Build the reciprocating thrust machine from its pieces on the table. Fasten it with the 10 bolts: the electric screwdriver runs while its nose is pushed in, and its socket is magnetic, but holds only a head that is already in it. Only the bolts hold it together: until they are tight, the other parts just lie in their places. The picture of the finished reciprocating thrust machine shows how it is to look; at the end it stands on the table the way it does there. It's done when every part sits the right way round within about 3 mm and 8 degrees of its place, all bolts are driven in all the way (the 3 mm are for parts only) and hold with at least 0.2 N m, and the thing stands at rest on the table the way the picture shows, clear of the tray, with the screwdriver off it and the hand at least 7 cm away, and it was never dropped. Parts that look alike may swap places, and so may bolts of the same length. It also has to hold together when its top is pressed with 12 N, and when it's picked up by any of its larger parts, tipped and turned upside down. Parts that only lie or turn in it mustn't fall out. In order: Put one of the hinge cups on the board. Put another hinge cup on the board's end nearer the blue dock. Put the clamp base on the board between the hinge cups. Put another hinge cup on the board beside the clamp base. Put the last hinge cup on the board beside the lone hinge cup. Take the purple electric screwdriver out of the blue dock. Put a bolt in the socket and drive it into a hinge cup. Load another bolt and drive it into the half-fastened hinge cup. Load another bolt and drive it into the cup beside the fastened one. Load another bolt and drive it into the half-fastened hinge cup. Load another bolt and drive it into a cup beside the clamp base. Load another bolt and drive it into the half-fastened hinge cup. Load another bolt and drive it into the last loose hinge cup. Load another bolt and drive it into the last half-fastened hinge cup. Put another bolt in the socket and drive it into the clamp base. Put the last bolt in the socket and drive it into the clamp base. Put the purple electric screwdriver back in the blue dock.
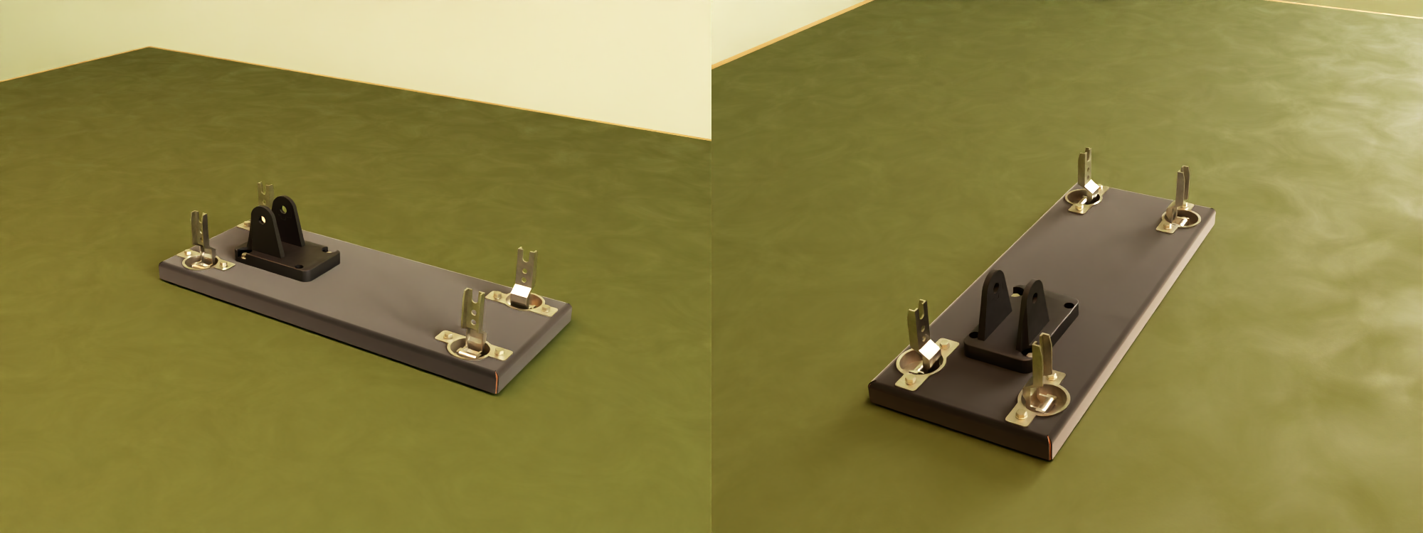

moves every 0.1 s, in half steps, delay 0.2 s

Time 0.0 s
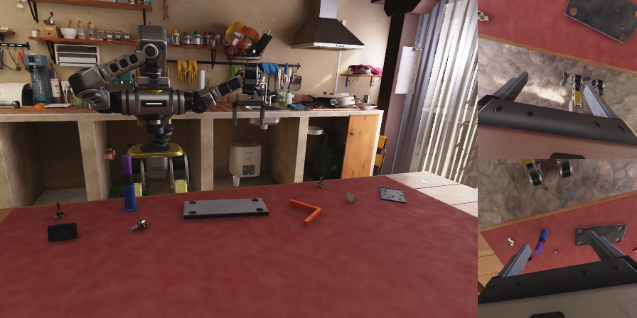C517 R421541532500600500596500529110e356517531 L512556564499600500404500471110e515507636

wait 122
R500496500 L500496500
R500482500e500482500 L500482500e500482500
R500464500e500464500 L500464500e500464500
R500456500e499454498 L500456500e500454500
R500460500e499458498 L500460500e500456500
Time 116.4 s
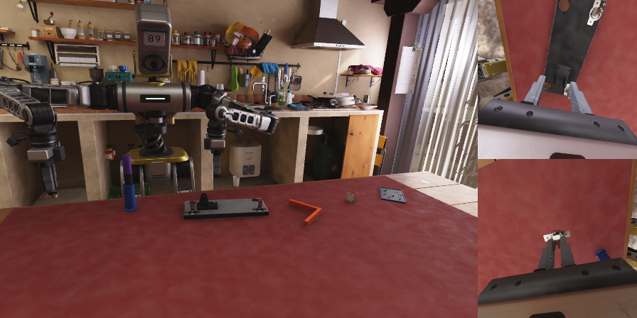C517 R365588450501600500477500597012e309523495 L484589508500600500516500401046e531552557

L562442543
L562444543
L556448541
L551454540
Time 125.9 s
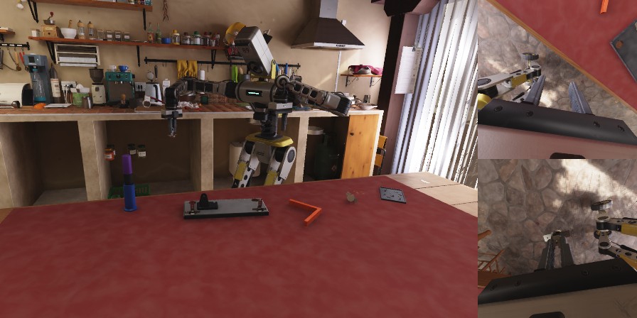C517 R408588660501600499571500571012e417523731 L549565578501600500424501435046e616534583

R514500460500492500500 L535500508500492500500 B537502556
R513502462500492500500 L529500506500492500500 B542502564
R514500469500492500500 L527500510502492499500 B546503570
R513500474500494500500 L522500510503494501500 B549503574
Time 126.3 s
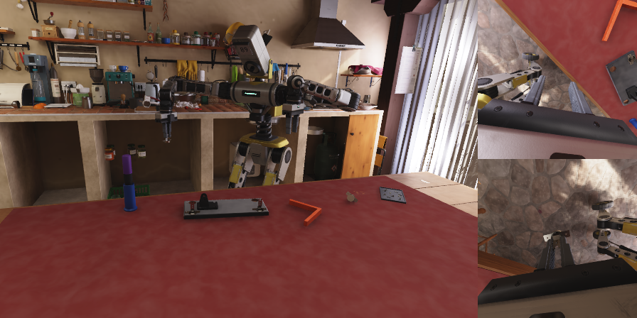C517 R409588623501600500555500584012e405522694 L563565572500600500439500420046e629530592

R511500480500496500500 L516502507500496500500 B550504576
R509500488498496501500 L511500507500496500500 B551504578
R508498493 L507500505 B550504577
R503498498 B549503574
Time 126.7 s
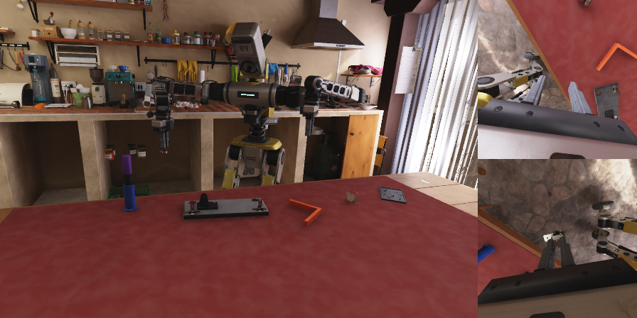C517 R418588573501600500530499595012e397522641 L581565565500600501463501407046e640526604

R498500504 L496500498 B546503570
R491500508500502500500 L493500492500502500500 B542503564
R486500513500504500500 L491500489500504500500 B537502557
R480498517500506500500 L487500486500506500500 B531501548
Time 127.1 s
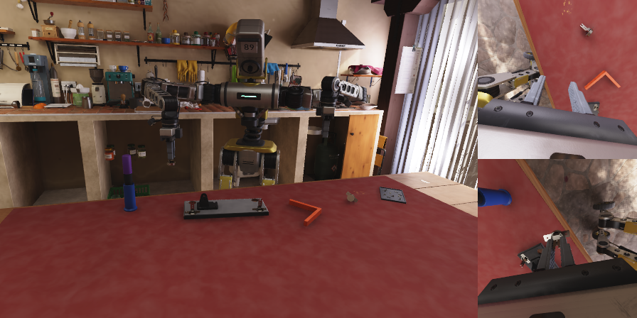C517 R439588526501600500504500600012e402522583 L598565560500600501488501401046e645526613

R472498519500508500500 L483498482500508500500 B525501538
R468498521500508500500 L481498476500508500500 B518501528
R466500522500510500500 L480500474499508498500 B511500517
R461500525500510500500 L477500472499510498500
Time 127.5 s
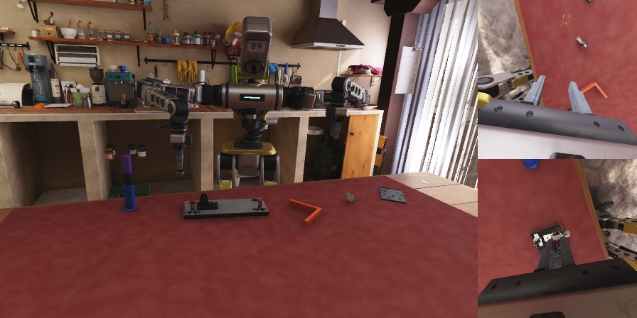C517 R449588507501600500495500600012e405523562 L605565555500600501497501400046e647530609

R461500525500510500500 L475498473500510500500
R470500520 L482500481500508500500
R485500511500504500500 L491502489
R494500506
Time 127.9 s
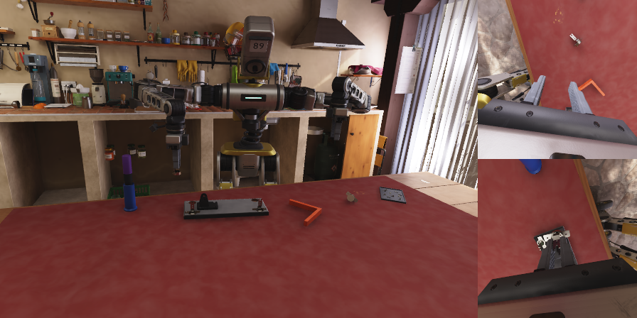C517 R444588508501600500500500600012e401523565 L602565549500600501492501400046e646534601

L499500498
hold
hold
hold
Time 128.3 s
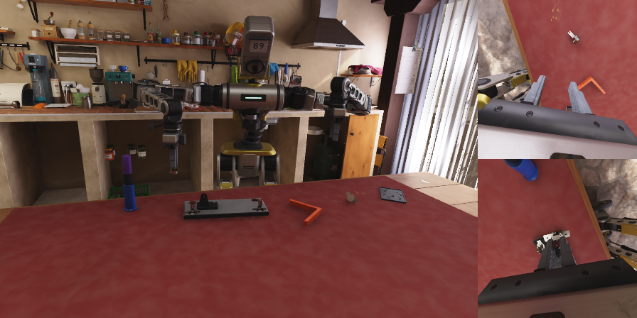C517 R442588510501600500502500600012e399524568 L601565548500600501491501400046e645535598

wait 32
R500500500500498500500 L500500500500502500500
R507504500502480499500 L506512494498516501500
R516510500503454501500 L515526489497536502500
R521516497505434501500 L522540487495556503500
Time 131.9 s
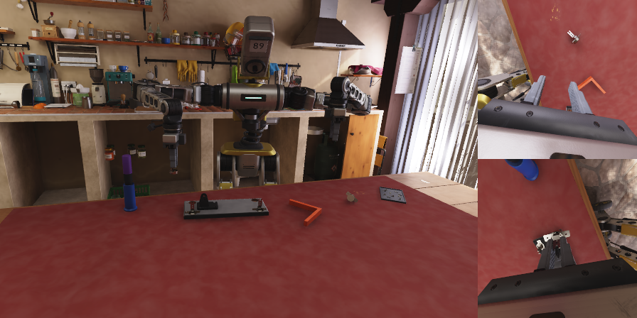C517 R442588510501600500499500600012e399524567 L601566548500600501488501401046e645535598

R525518495507424500500 L529548486490570503500
R527520496506422499500 L530552485488576503500
R529518497505420497500 L530554485489576502500
R527518498506418494500e521502476 L529554483488576500500
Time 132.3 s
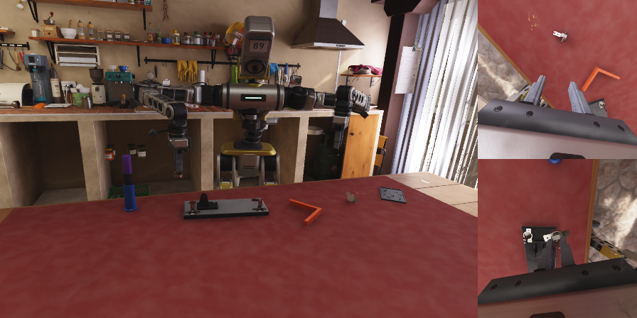C517 R447592509499600505451496587012e402525563 L606575545497600496447495415046e647534605

R527520498506418494500 L530552480486576499500e501488522
R529520497508420493500 L530550480485576497500
R529522497509420495500 L529552483485576495500
R526534497510426494500 L531554482485576495500
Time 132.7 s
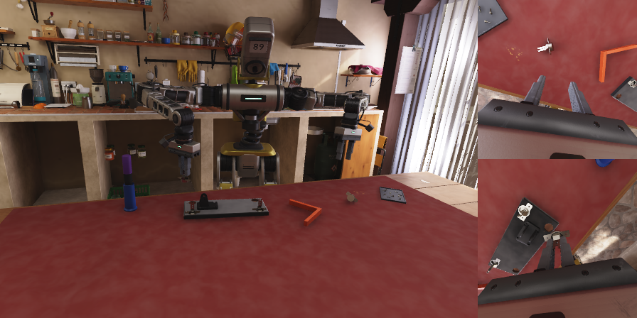C517 R453596509499600509410495543012e407526558 L612586540492599489410488458046e647531611

R522544494512434493500 L533552481483576494500
R516554495513454495500 L531554482482576492500
R508558498512474497500 L529556483483574491500
R502552499511488498500 L522556482484562493500
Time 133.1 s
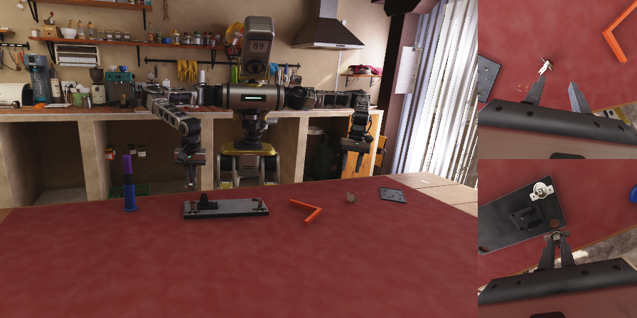C517 R459604508497599517400499491012e413529551 L619598536488598483402490515046e647530613

R500542496507498500500 L514558485487548494500
R500524496 L507550489493530495500
R500508500 L499538491496512498500
R498500501500500500500 L497522495
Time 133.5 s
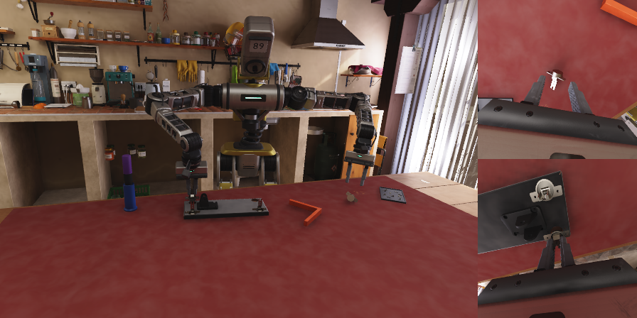C517 R459614507496597524401500484012e419535547 L623611533484596479416498555046e647533611

hold
R500500500 L500500500500500500500
hold
hold
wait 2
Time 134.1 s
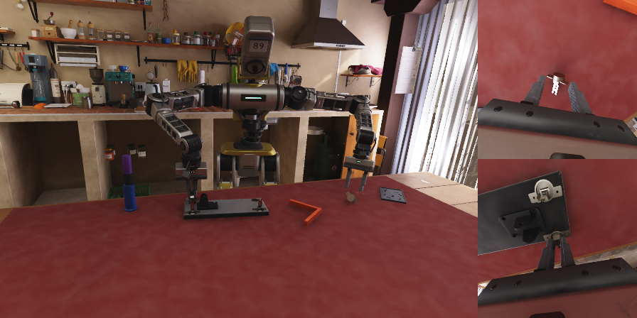C517 R459615507496597524401500484012e419536547 L623615532484596478418499557046e647536610

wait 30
R500502500503498501500
R501506502
R500510504503500501500
R499510503503500501500
R500508500
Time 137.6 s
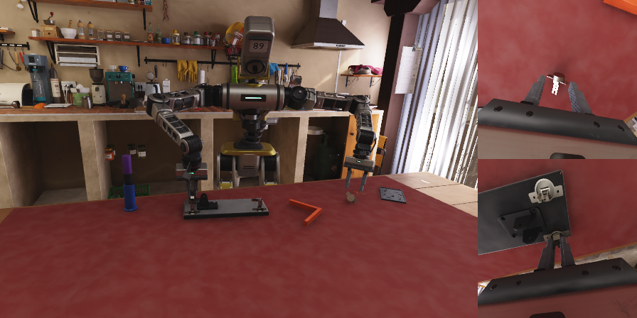C517 R459616507496597525401500483012e420536547 L623615532484596478418499557046e647536610

hold
R500502496
R501502495
R501502495
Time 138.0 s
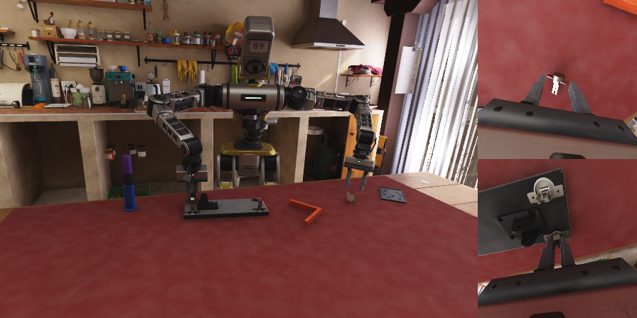C517 R459617508495596526401500483012e421537546 L623615532484596478418499557046e647536610

R501502497495500499500
R500502500489500497500
R499504503485500497500
R499504503482500497500
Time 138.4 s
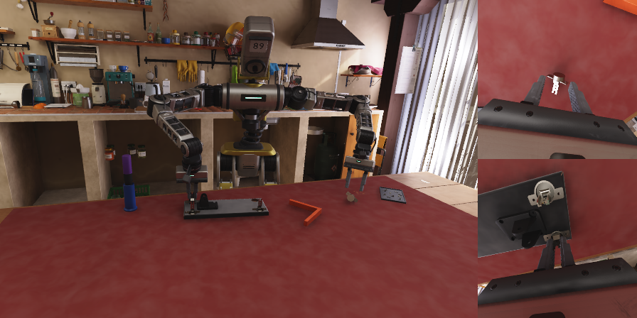C517 R459618507496597524401500483012e421537546 L623615532484596478418499557046e647536610

R499504503482502497500
R499504503482502497500
R499506503483500498500
R499506503486500496500
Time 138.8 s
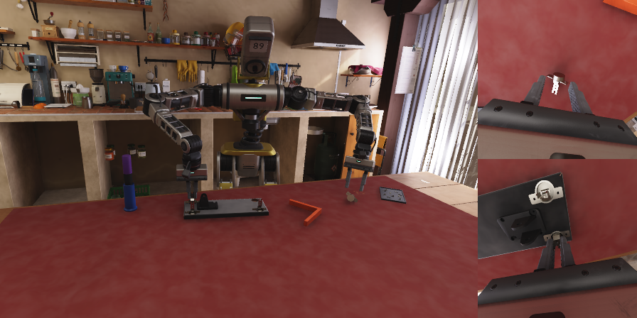C517 R459618508498600509401500484012e414536551 L623615532484596478418499557046e647536610

R499504503492500498500
R500506500
R500506500
R500506500
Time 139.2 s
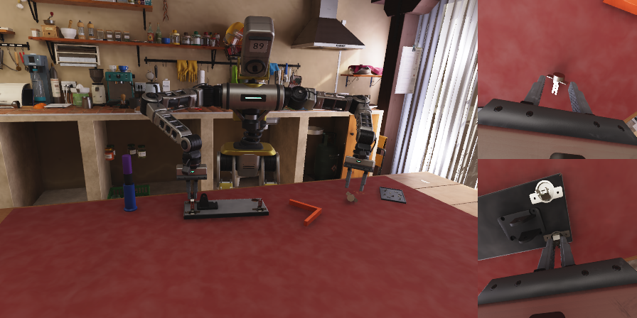C517 R459619508500600502401500484012e411536553 L623615532484596478418499557046e647536610

hold
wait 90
L495510496
L490520492502498499500
L489528490502496499500
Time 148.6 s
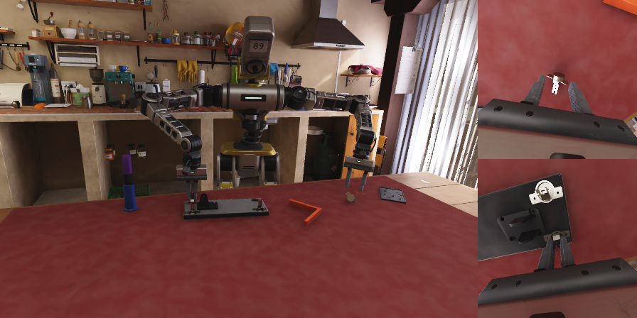C517 R459620508499600502401500484012e412536553 L623615532484596478418499557046e647536610

L489530490
L492530491
L493528492
L494524494
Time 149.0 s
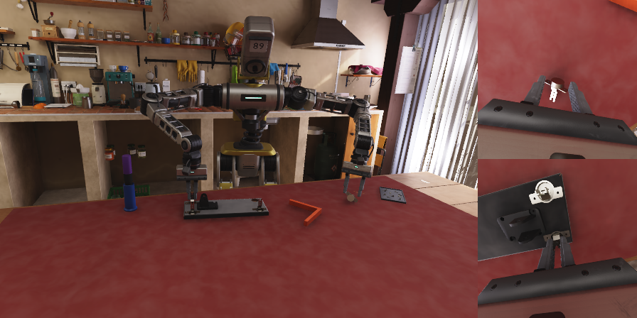C517 R459620508499600502401500484012e412536553 L621621530485597479417499556046e646540607

L497522495
L497514495
hold
L500500500
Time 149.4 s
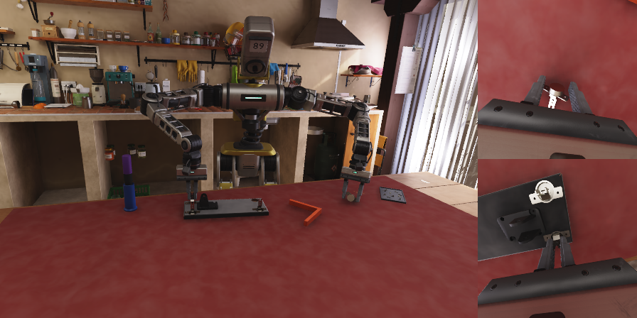C517 R459620508499600502401500484012e412536553 L620626529485596479417499556046e645544605

L500500500500500500460
L500500500500500500460
L500500500500500500460
L502500499502500499490
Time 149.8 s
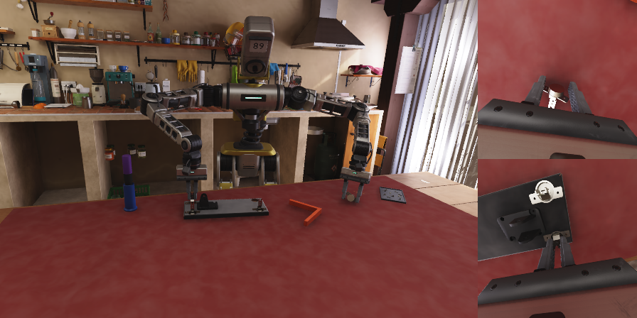C517 R459620508499600502401500484012e412536553 L620626529485596479417499556030e645544604

L500500500502500499490
L499500498500500500490
hold
hold
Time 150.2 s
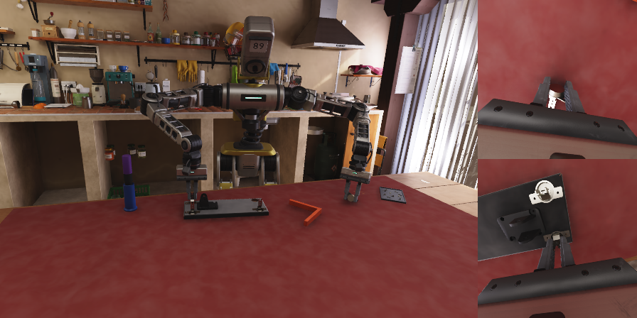C517 R459620508499600502401500484012e412536553 L620626529485597479417499556028e645544604

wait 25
R500506500500500500514
R500504500 L500490500
R500500500 L501474502
R500494500 L504450502
R500496500 L503430505
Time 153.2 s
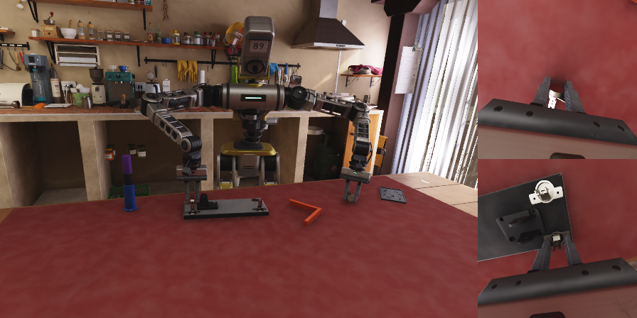C517 R459620508499600502401500484026e412536553 L620625529485597479417499556028e646543605

L497420506501496502500
L487414505504492507500
R500490500 L463430503512484516500
R500474500 L431456501521472525500
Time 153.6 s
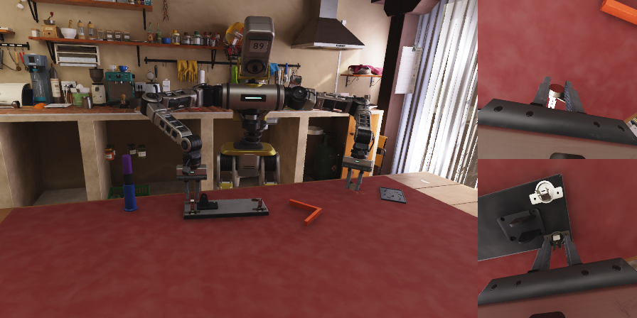C517 R459619508499600502401500484026e411536553 L620611530485597479416499555028e647538608

R500452500 L410482497527462531500e491530457
R500436500500498500506 L401496493532460530500
R513432506498490501500 L399500490534460531500
R530436515494478506500 L399498490536460530500
